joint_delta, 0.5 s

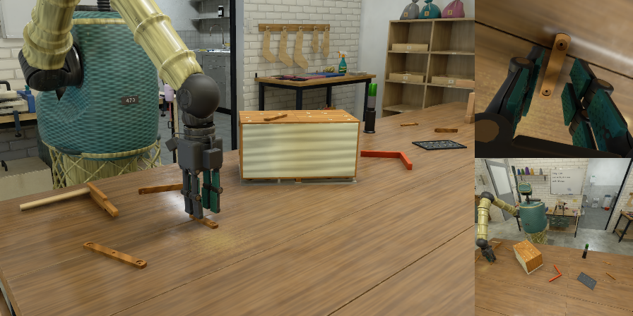R joints 130 1 11 90 -14 -42 13, 824 -131 39, -1 0 -100, -6 100 0, 32. Torso joints 505. Base. Camera 1514 -576 387, -75 59 -29, 62 79 -1

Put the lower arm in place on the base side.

R498499499501500504500494
